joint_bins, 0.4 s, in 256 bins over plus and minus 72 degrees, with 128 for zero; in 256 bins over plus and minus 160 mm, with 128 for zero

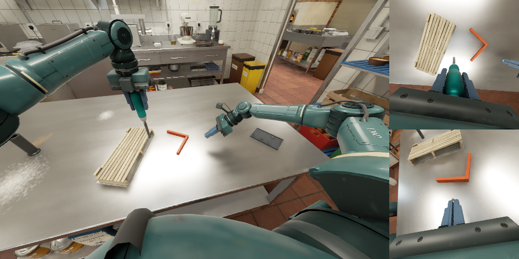R joints 75 62 -96 84 136 -48 110, 515 -253 73, 20 72 -67, 92 -37 -12, 2. L joints 98 4 -78 56 89 -104 37, 554 13 275, 1 0 -100, -27 -96 0, 35. Torso joints 349. Base. Head -21 42. Camera 108 -30 524, 69 -26 -67, -35 -93 0

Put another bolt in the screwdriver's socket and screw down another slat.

108 115 147 130 140 142 111 0 128 128 128 128 128 128 128 0 127 128 128 128 128 128
